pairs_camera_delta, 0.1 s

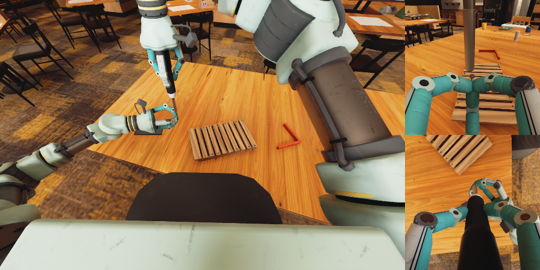R -103 -176 414, 0 58 82, -84 44 -31, 22, tips 0 -15 146, 22 13 146, -13 9 146. L -99 -73 544, 95 -18 25, 30 37 -88, 0, tips 0 7 133, 7 -4 133, -7 -4 133. Base. Camera 592, 0 -58 -81

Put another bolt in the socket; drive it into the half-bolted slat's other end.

R: position x=+0 y=+0 z=-1 grip=-15 thumb thumb_x=+2 thumb_y=+18 thumb_z=-9 index index_x=-27 index_y=-16 index_z=-17 middle middle_x=+23 middle_y=-8 middle_z=-14 | L: position x=-2 y=-6 z=-3 thumb thumb_x=+0 thumb_y=-4 thumb_z=-2 index index_x=-5 index_y=+4 index_z=-4 middle middle_x=+6 middle_y=+3 middle_z=-4 | base forward=+0 left=+0 turn_left=+0.0
